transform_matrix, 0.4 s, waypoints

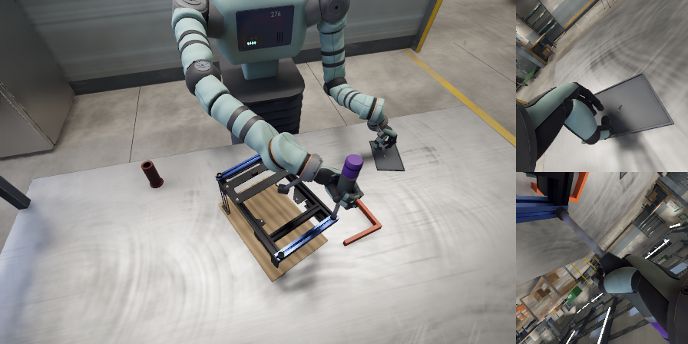R 747 55 259, 95 24 -18, -28 94 -19, 0, tips 30 55 85, 16 29 61, 4 27 61. L 407 376 20, 15 -7 -99, 9 -99 9, 5, tips 14 -27 90, 15 -52 91, 5 -37 62. Base. Camera 996 -194 744, -63 10 -77, 20 98 -4
right matrix: -0.120 -0.275 0.954 0.747 -0.225 0.943 0.244 0.055 -0.967 -0.186 -0.175 0.259; gripper: 0.000; thumb: 0.030 0.055 0.085; index: 0.016 0.029 0.061; middle: 0.004 0.027 0.061
left matrix: 0.985 0.087 0.152 0.407 0.098 -0.993 -0.072 0.376 0.145 0.086 -0.986 0.020; gripper: 0.005; thumb: 0.014 -0.027 0.090; index: 0.015 -0.052 0.091; middle: 0.005 -0.037 0.062
base: 0.000 0.000 0.000

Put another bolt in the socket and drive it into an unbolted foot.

right matrix: -0.114 -0.274 0.955 0.748 -0.226 0.943 0.244 0.055 -0.967 -0.188 -0.170 0.257; thumb: 0.028 0.057 0.084; index: 0.018 0.038 0.047; middle: 0.005 0.039 0.047
left matrix: 0.986 0.081 0.149 0.407 0.093 -0.993 -0.075 0.376 0.142 0.088 -0.986 0.020; index: 0.015 -0.051 0.091; middle: 0.005 -0.037 0.063
base: 0.000 0.001 0.000
